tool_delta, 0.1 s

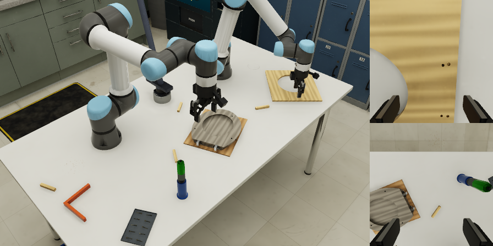R 55 861 1056, 0 100 0, -72 0 -69, 85. L 590 1156 1601, 1 100 0, -4 0 -100, 85. Camera 1202, -2 65 76, 100 3 0

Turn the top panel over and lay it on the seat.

L498499521500499500500
